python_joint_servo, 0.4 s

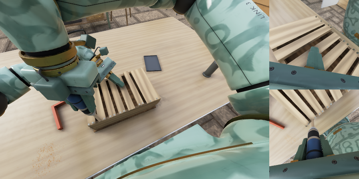R joints 121 8 -84 109 -95 102 100, 341 50 221, -18 10 -98, -49 -87 0, 32. L joints 95 9 -92 67 -70 94 -119, 460 -79 96, -63 -53 -57, -64 77 0, 0. Torso joints 198. Base. Head -24 57. Camera 194 -28 457, 50 -22 -84, -41 -91 0
right.servo_j([2.115, 0.143, -1.467, 1.904, -1.651, 1.775, 1.744])
right.gripper.move(0.032)
left.servo_j([1.652, 0.152, -1.613, 1.167, -1.220, 1.636, -2.084])
left.gripper.move(0.000)
torso.move(0.198)
base.move(0.000, 0.000, 0.000)
head.move(-0.418, 0.993)

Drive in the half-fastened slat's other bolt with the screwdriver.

right.servo_j([2.110, 0.143, -1.474, 1.907, -1.660, 1.768, 1.749])
right.gripper.move(0.022)
left.servo_j([1.650, 0.150, -1.620, 1.164, -1.227, 1.632, -2.082])
head.move(-0.417, 0.993)
